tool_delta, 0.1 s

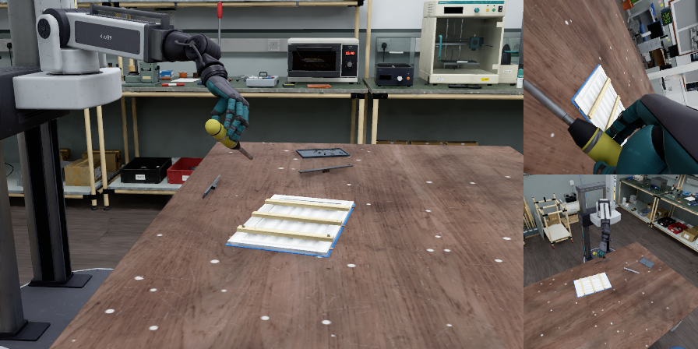R -84 260 1326, -23 88 -42, 90 3 -42, 28, tips 15 27 121, 20 71 123, 5 69 123, -12 69 120, -28 65 108. Base. Camera 1165, 0 26 97, 100 0 0

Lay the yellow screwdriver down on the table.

R523506498492509486485t500524491i500491498m500485494r501497499l500500500 B500500500
